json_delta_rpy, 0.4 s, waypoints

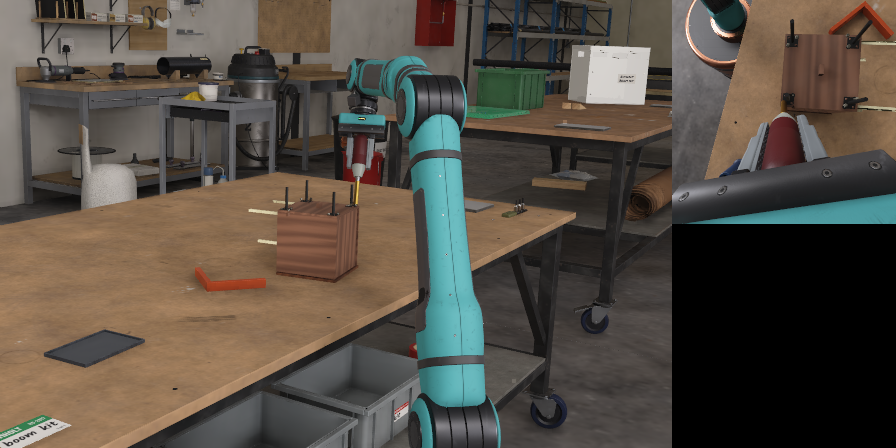R 558 -492 248, -18 38 -91, 89 45 1, 35. Base. Camera -501 1337 555, 51 -83 -21, -85 -53 3

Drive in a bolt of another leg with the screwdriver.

{"arm": {"position": {"x": 0.6, "y": -0.6, "z": -0.2}, "rotation": {"roll": -0.9, "pitch": -0.4, "yaw": -0.1}, "grip": 0.00}, "base": {"forward": 0.0, "left": 0.2, "turn_left": 0.0}}
